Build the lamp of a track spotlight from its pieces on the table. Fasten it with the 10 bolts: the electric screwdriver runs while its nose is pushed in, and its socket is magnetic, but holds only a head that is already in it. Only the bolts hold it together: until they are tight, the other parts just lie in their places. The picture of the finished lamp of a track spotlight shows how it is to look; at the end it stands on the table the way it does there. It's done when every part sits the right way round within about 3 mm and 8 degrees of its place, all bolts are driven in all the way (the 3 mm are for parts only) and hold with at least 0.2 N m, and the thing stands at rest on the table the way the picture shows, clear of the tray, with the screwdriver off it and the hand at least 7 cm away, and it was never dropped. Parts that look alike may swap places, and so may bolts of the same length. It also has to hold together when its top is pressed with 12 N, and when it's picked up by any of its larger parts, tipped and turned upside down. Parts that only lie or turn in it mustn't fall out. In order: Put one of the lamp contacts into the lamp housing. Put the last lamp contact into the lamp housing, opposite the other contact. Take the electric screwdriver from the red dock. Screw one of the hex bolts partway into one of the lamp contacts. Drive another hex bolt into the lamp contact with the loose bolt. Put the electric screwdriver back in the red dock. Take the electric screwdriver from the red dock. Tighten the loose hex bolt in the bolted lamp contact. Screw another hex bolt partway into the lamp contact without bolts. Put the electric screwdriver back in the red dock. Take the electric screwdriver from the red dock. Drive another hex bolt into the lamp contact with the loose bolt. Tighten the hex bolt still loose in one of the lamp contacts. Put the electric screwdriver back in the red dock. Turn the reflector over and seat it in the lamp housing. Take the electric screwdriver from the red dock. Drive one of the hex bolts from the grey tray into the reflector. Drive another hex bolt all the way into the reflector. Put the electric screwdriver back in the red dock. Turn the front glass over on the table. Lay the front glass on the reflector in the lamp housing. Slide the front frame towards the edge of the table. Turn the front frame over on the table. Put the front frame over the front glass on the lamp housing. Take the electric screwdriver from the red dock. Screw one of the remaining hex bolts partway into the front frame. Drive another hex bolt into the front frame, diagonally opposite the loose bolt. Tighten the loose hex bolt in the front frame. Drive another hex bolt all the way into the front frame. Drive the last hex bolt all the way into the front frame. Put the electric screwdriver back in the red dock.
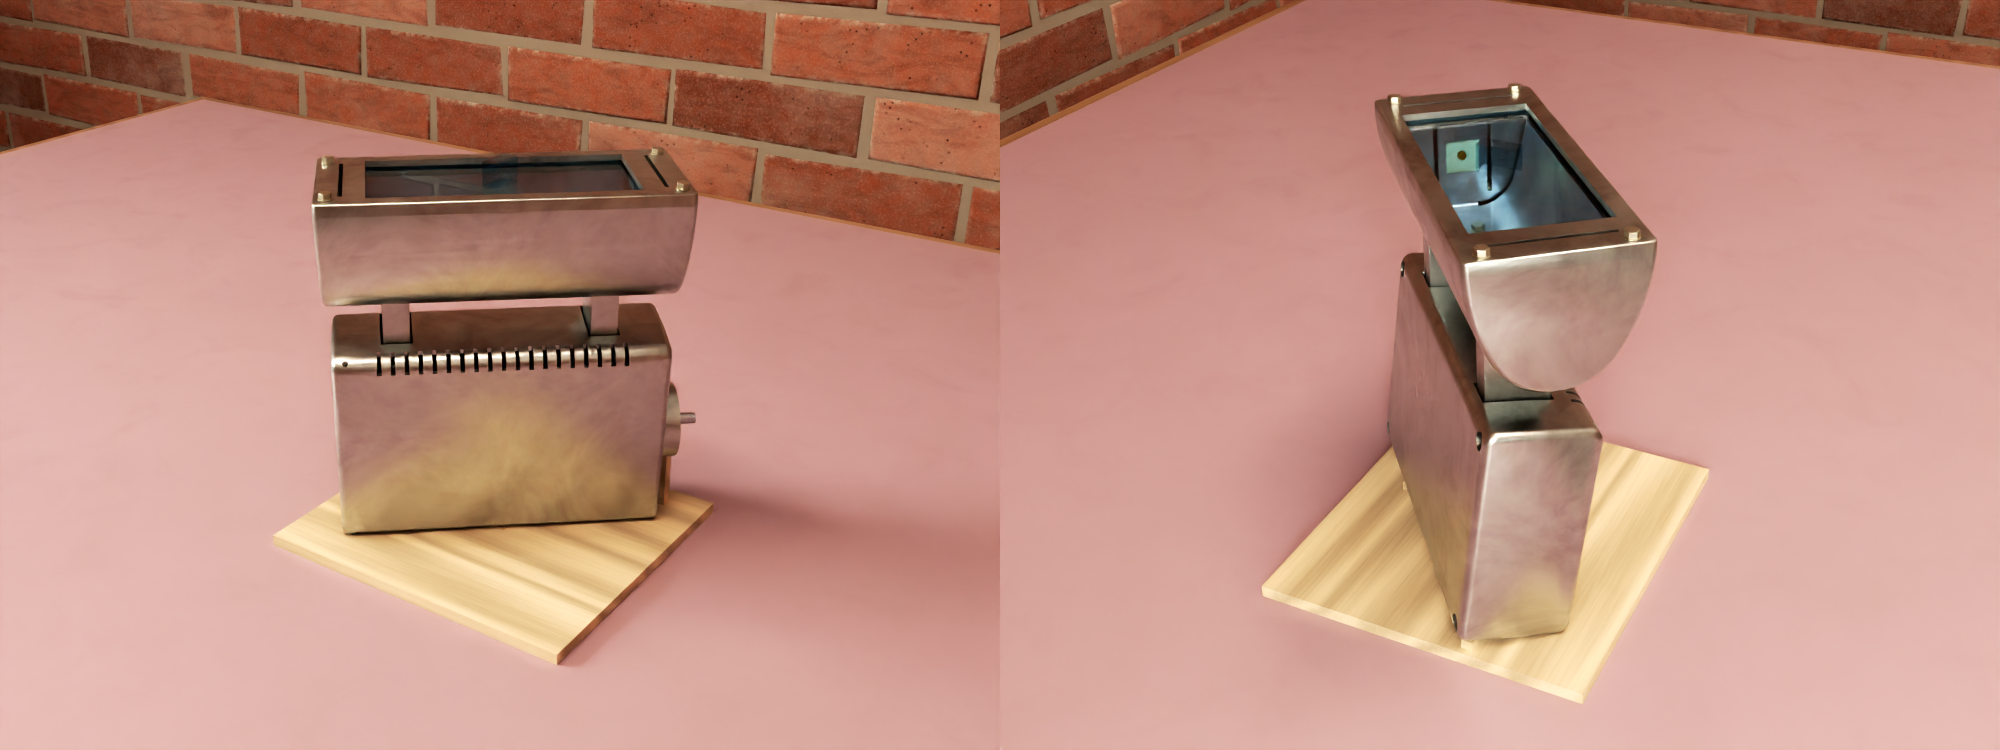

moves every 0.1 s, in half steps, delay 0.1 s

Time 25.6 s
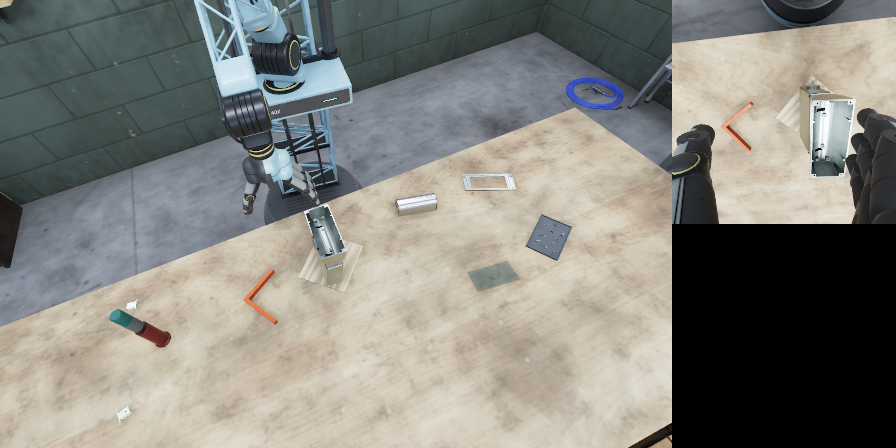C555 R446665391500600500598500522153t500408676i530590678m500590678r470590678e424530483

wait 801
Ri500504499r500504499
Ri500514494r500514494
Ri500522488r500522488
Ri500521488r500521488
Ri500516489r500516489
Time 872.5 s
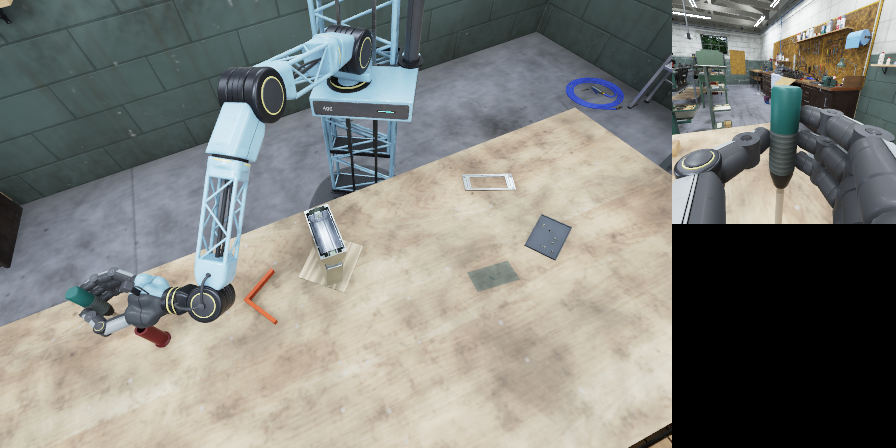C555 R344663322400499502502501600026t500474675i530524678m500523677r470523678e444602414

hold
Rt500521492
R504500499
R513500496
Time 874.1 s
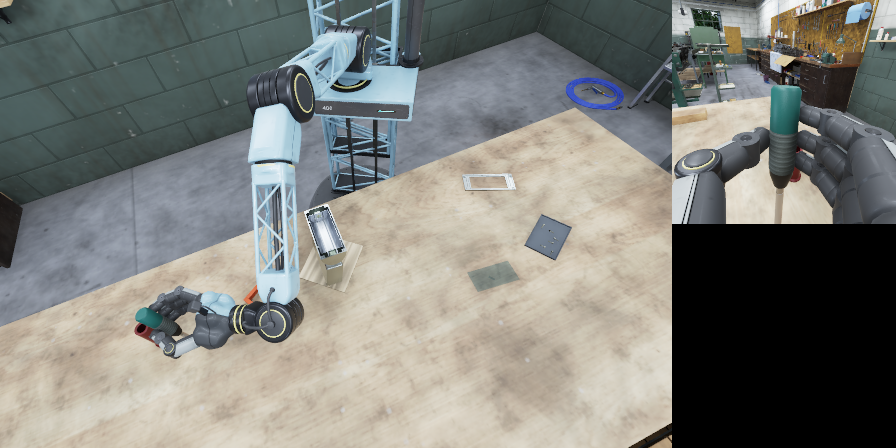C555 R391669310401516504505502600026t500474675i530523678m500523677r470523678e464601407

R602510487499502490500e539502489
R602512489498502489500
R599512492498502489500
R605512492499502490500e540506490
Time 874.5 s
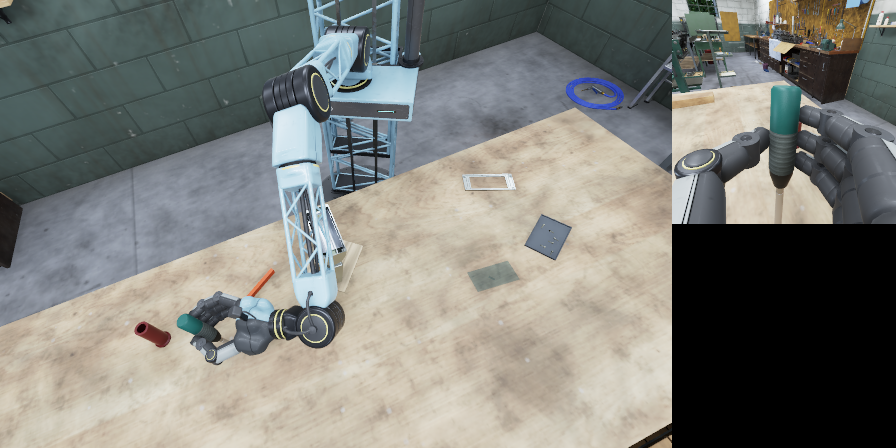C555 R414673307403523505506503600026t500474675i530523678m500523677r470523678e473601405

R605510495499504490500
R600514499499504487500
R602514504499502487500
R603512505499502490500e537504496
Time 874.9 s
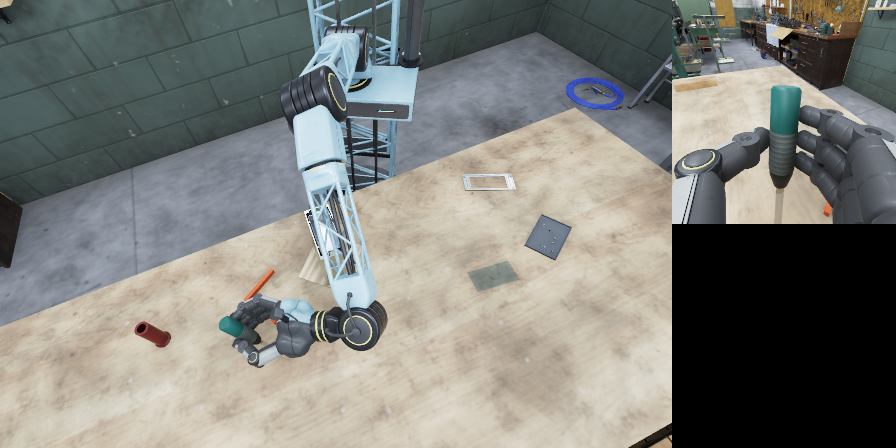C555 R436676306405532507508504600026t500474675i530523678m500523677r470523678e482601403

R602512506499502490500
R600516508498502489500
R603514511498502489500r500487495
R604512512500504489500e537508496
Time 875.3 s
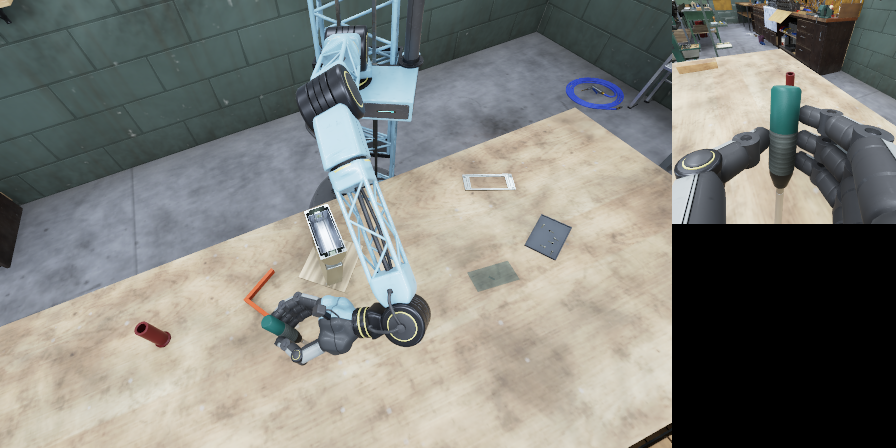C555 R459679308408539507509504599026t500474675i530523678m500523677r470523678e491602402

R603512516500504489500
R600514519499502487500
R600514522498502489500r500488496
R598512523498502489500e534506501
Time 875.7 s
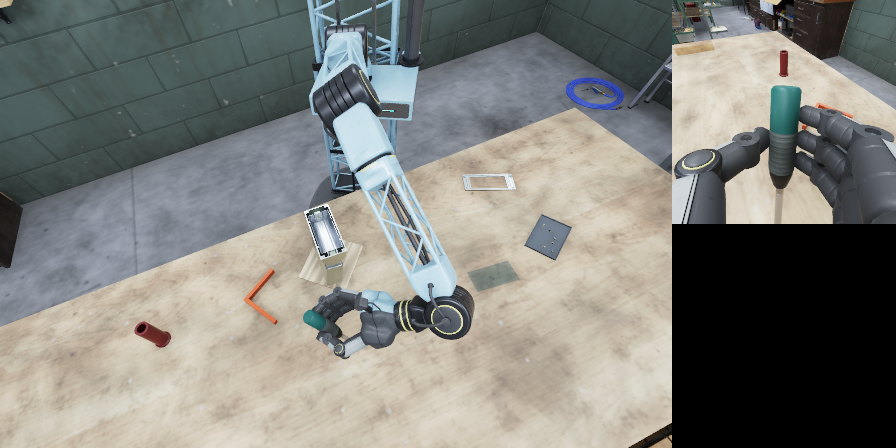C555 R481682311412547508511504599026t500474675i530523678m500523677r470522678e499602402

R597516527499502487500
R595514532499502487500e546490506
R596512533499502487500
R596514536499504487500
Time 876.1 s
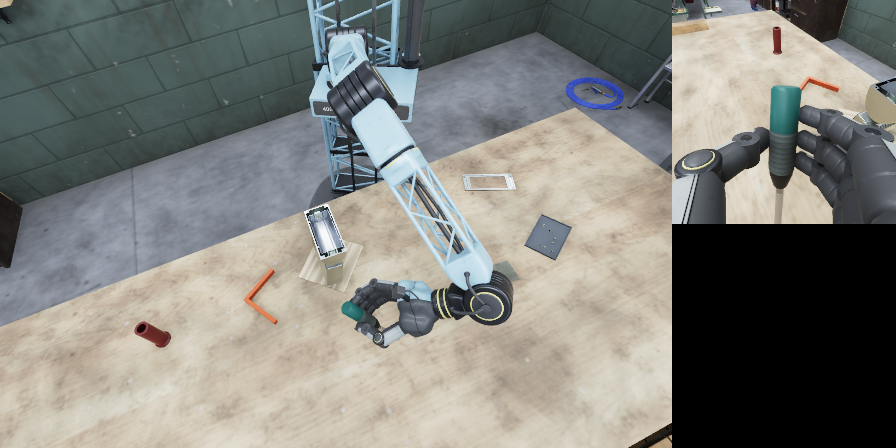C555 R503686318416554508513505599026t500474675i530523678m500523677r470522678e508601403

R592514537499504487500
R593512541499502487500
R593514544499502487500
R592516546499502487500
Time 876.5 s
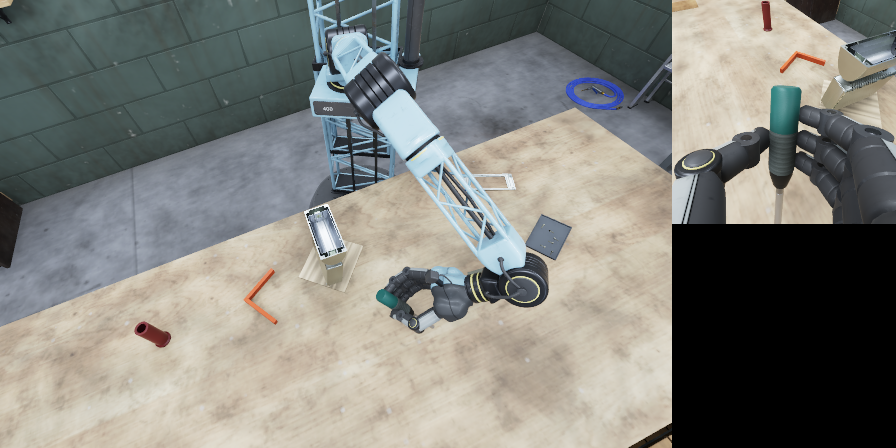C555 R521689325421561509514504599026t500474675i530523678m500523677r470522678e513600404

R589516548499504487500
R589516551499504487500e520498504
R587516553499502487500
R584518555500502486500
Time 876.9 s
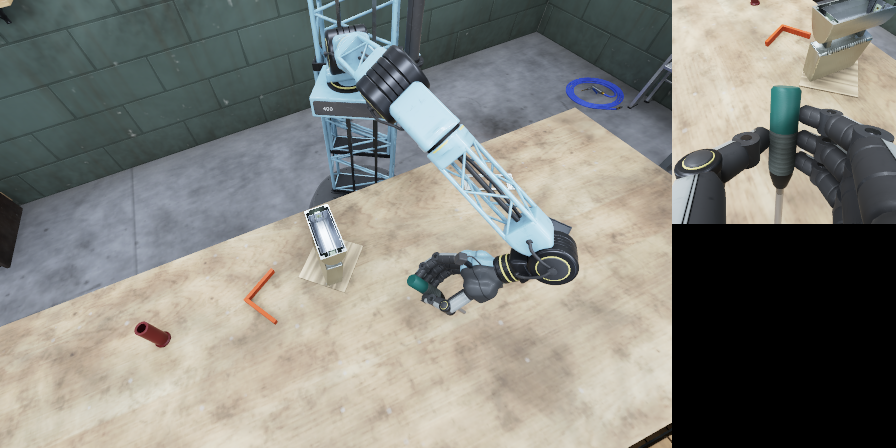C555 R544694337428568509517504598026t500474675i530523678m500523677r470522678e521598406

R584516558500502486500
R583516562498502486500
R578514564498504486500e511490506
R575512566500504486500
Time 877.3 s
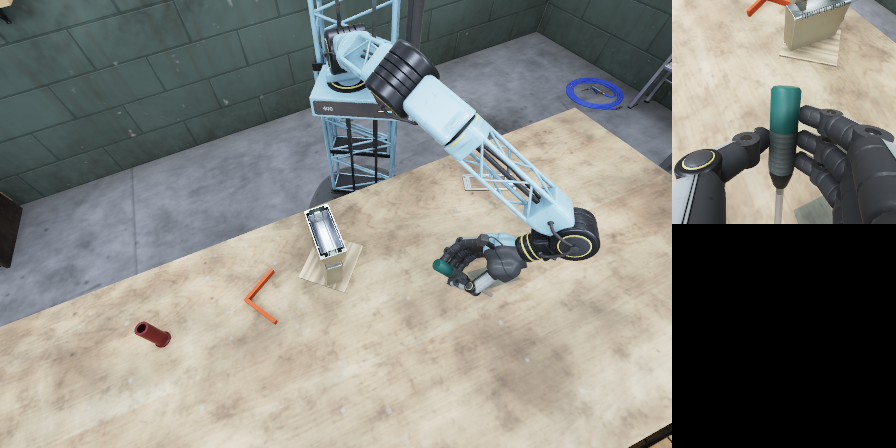C555 R562698350435575509518504598026t500474675i530523678m500523677r470522678e525596408

R574514568500502486500
R574514571499502484500
R572514572498504486500e510490507
R568516573498504486500
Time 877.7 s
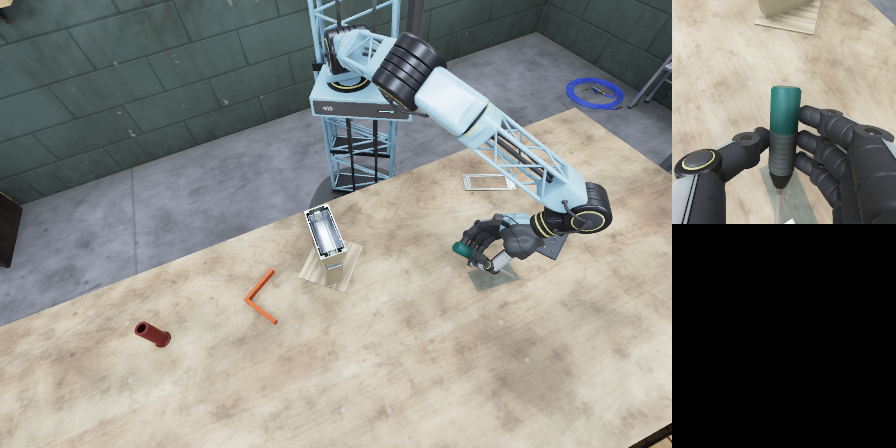C555 R577701363442581509520503598026t500474675i530523678m500523677r470522678e528594409

R568518576500502486500
R565516579500502486500
R559516581499502484500e505492506
R556516584499502484500
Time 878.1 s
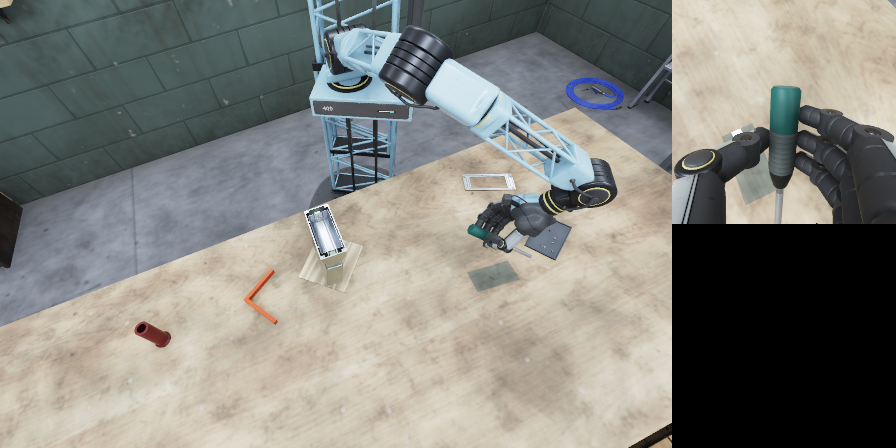C555 R593706381451586509522502598026t500474675i530523678m500523677r470522678e532591411

R554516584499504484500
R552518583499504484500
R547522577500502486500e510498502
R539526565500502489500
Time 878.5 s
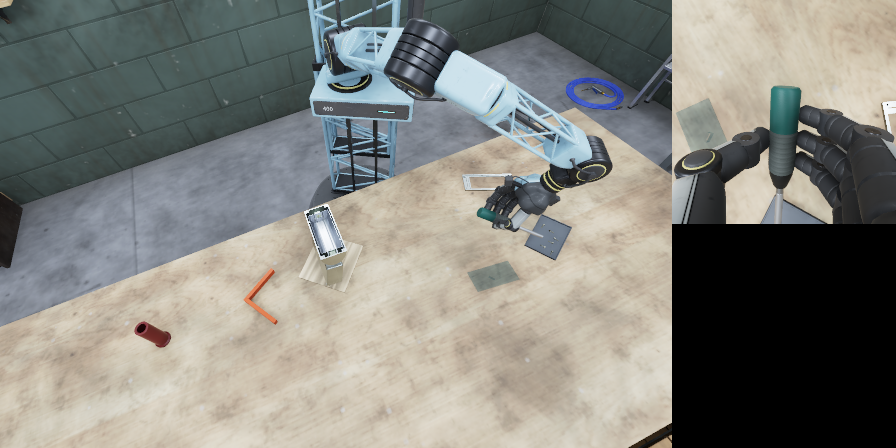C555 R605710400460591509524501597026t500474675i530523678m500523677r470522678e535590413

R532530549499502490500
R528528536500500492500
R520524525500500494500
R512522510
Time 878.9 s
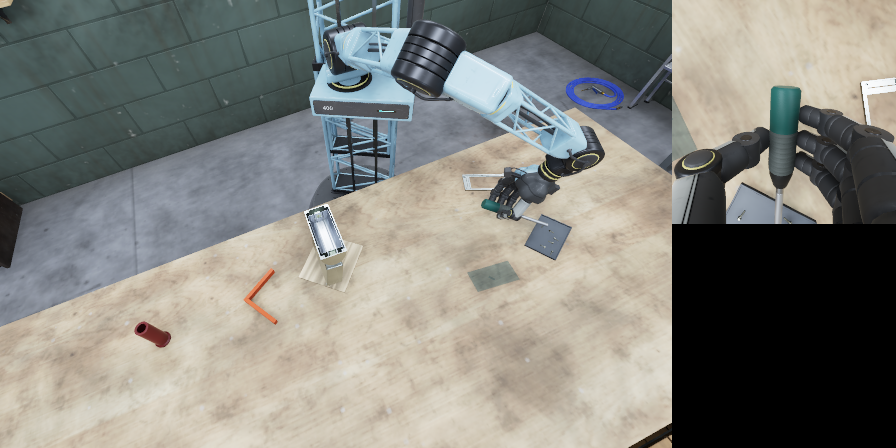C555 R612716409465593508525500597026t500474675i530523678m500523677r470522678e537591413

R508520503
R506514500t500522492
R503506500
R500500500500500497500
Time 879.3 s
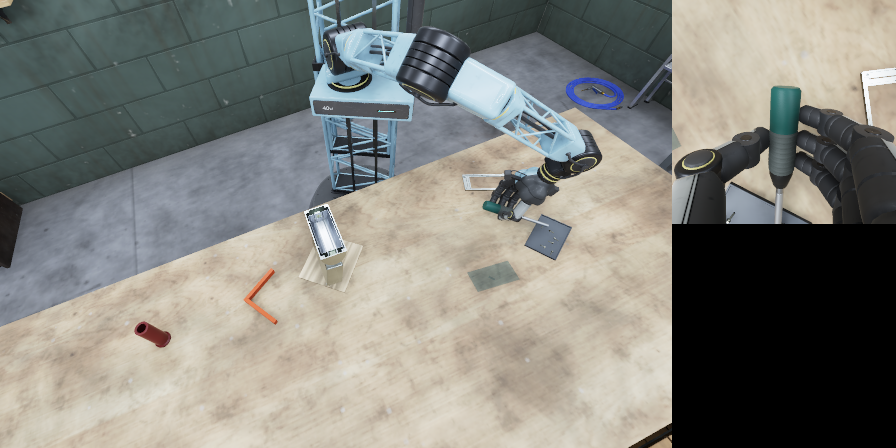C555 R614721411466594509525500597026t500474675i530523678m500523677r470522678e540594413

hold
hold
hold
hold
hold
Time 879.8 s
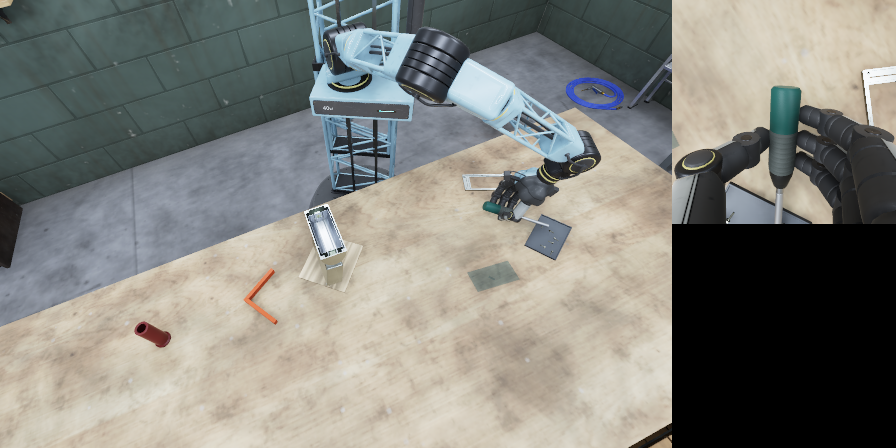C555 R614721411467594509525500597026t500474675i530523678m500523677r470523678e539594413

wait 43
Rm500489497
hold
hold
Rr500487495
hold
hold
hold
hold
hold
hold
hold
hold
hold
hold
hold
hold
R503496500500500503500
R508494500501502504500
R515496502501502504500e518518502
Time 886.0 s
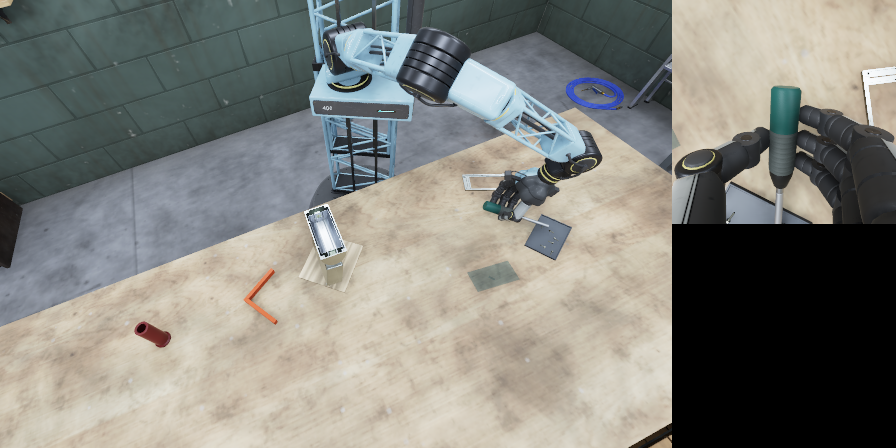C555 R615721411466593509526500597026t500474675i530523678m500523678r470523678e541595413

R520498501501502507500
R516502499501502507500
R510504499
R500504494
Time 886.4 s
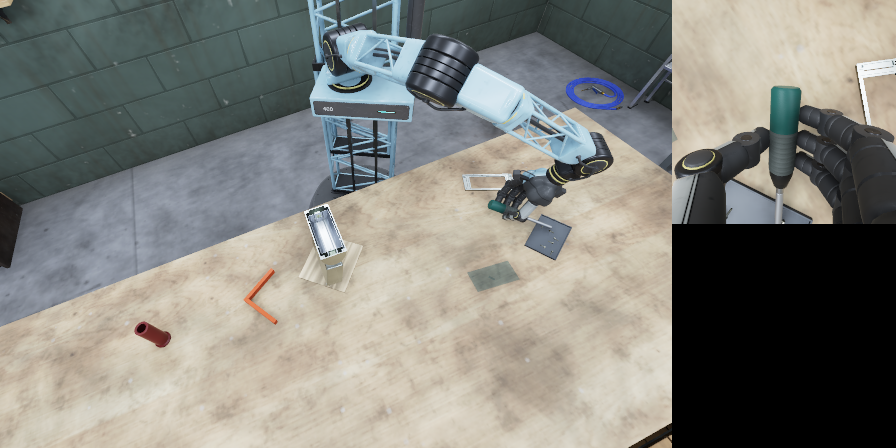C555 R618721411462592511527500596026t500474675i530523678m500523678r470523678e546599414

R496502490
R495500488
R495500488
R496498490
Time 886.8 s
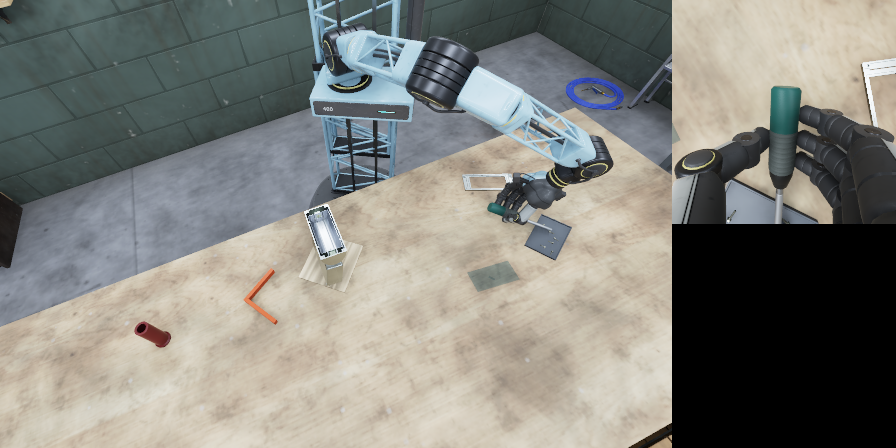C555 R617722408462592511527500596026t500474675i530523678m500523677r470522678e545599413

R496498493
R497498494
R497496497
R499494501
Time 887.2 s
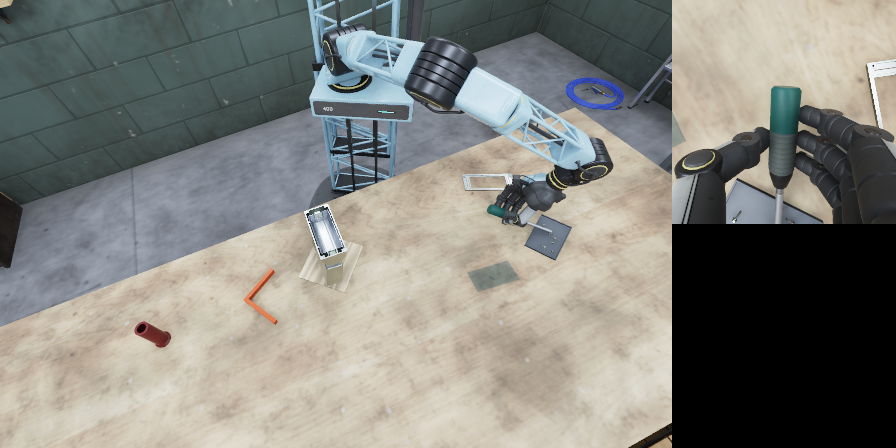C555 R617722407462592510527500596026t500474675i530523678m500523677r470522678e544599413

R497490503
R490486501
R483484497500496500500
R476488486500492500500
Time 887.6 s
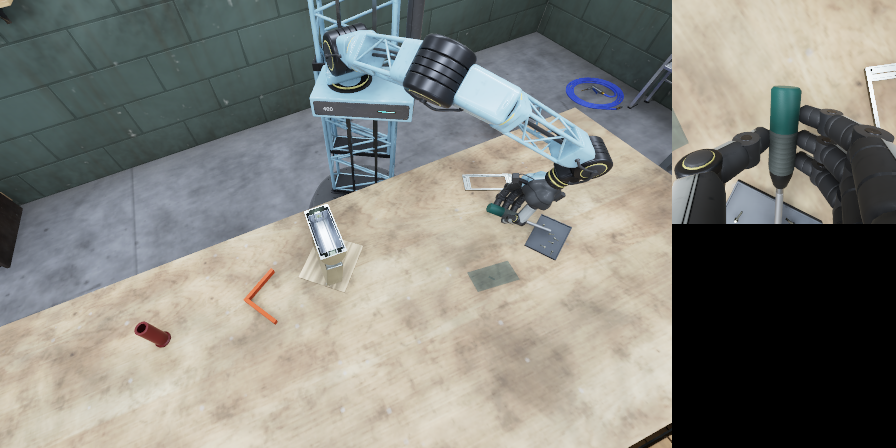C555 R615720407462592510526500597026t500474675i530523678m500523677r470523678e543597413

R472494479500488500500
R474498478500488500500
R481496482500492500500
R490496490500496500500
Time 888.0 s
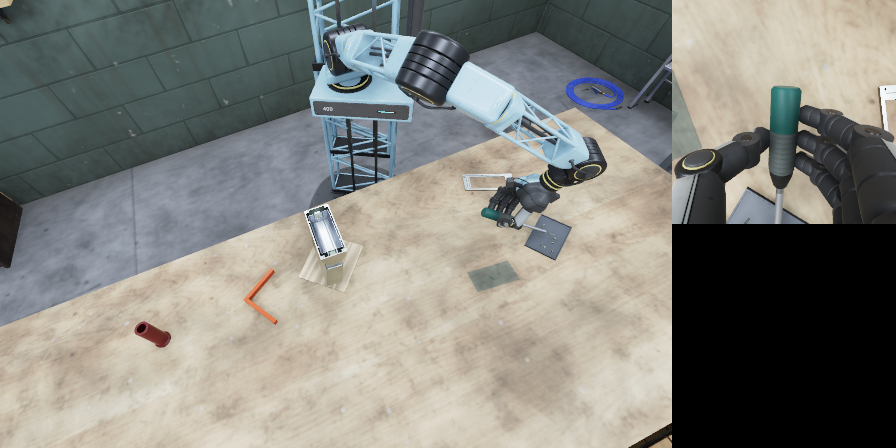C555 R610719402461592507518500598026t500474675i530523678m500523678r470523678e539595412

R497498497500498500500
hold
hold
hold
hold
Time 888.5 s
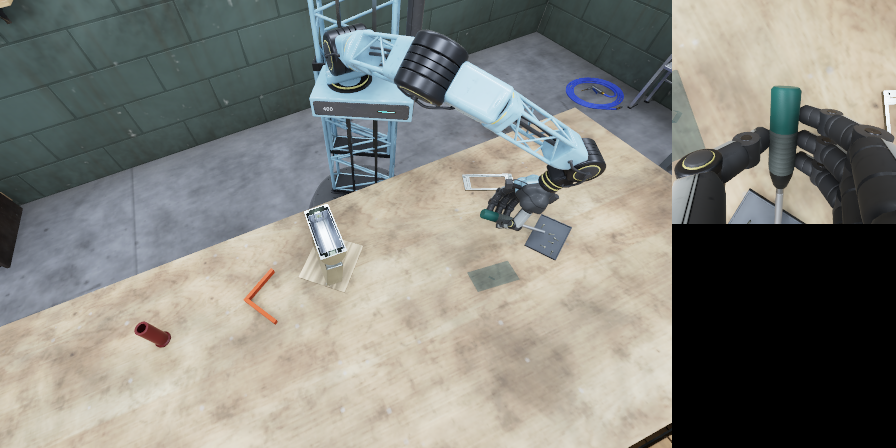C555 R609719402461592507517500599026t500474675i530523678m500523678r470523678e539595412

hold
hold
hold
Rr500488496
hold
hold
hold
Rm500488496
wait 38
R501502499500498497500
R504506496499496496500
R509512495499496496500
R512516495499496496500e502518493
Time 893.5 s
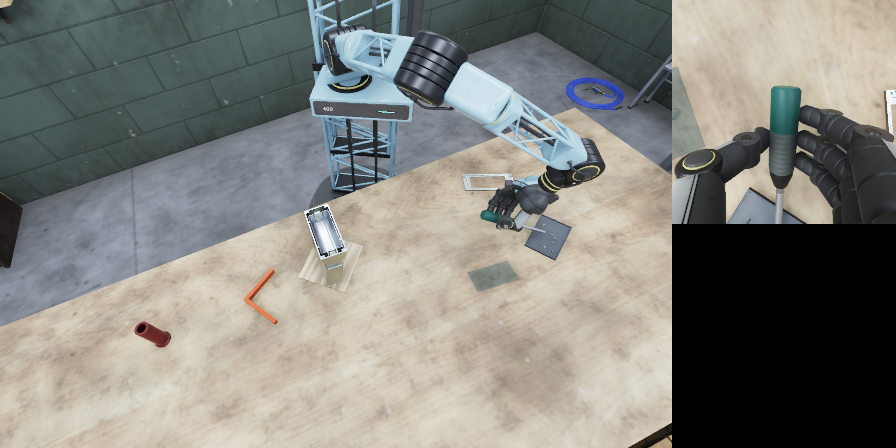C555 R610720401462593506515500599026t500474675i530523678m500523678r470523678e539596412

R513514496
R513508496
R516500499
R518498499
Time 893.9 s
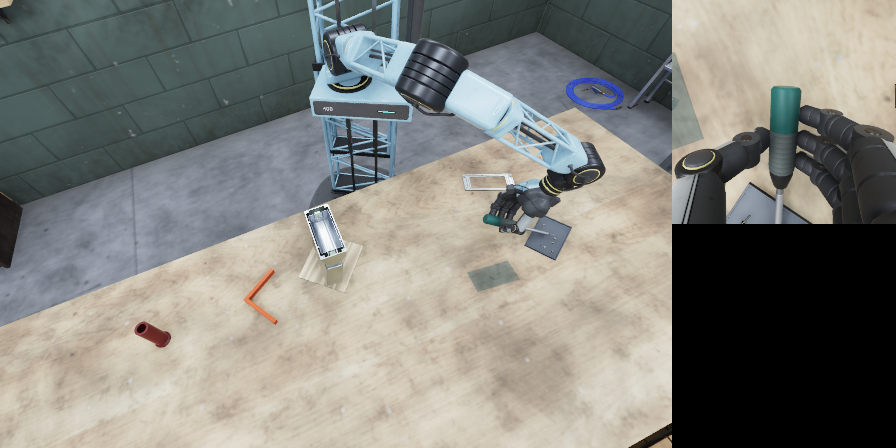C555 R613723400464593505514500599026t500474675i530523678m500523678r470523678e541599411

R521498497
R524500497
R527500500500502500500
R527498502500504500500
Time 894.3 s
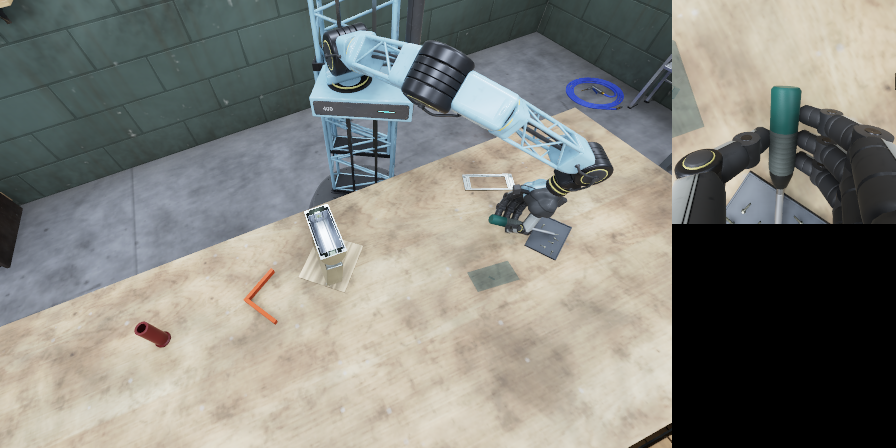C555 R618723400464593505514500599026t500474675i530523678m500523678r470523678e545601412

R525498512500510500500
R519496518500516500500
R511498506500506500500
R505498485500490500500
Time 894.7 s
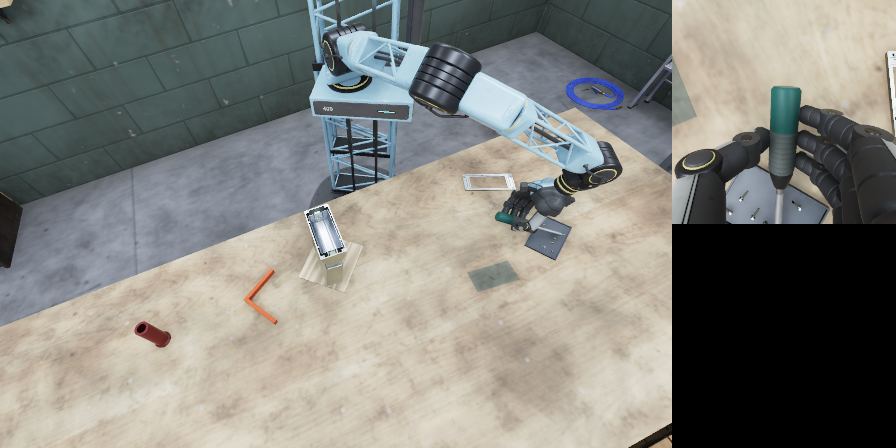C555 R623723402464593508522500598026t500474675i530523678m500523678r470523678e548603414

R500498465500474500500
R499498452500462500500
R503500448500456500500e502512496
R509500448500456500500
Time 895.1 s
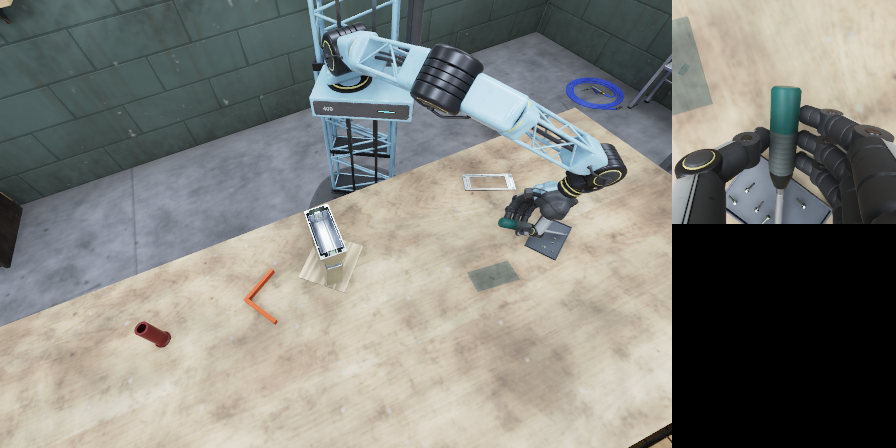C555 R623723394463593501500499600026t500474675i530523678m500523678r470523678e549605413

R514498454500458500500
R520496460497462500500
R524498473497468500500
R523498484499474499500
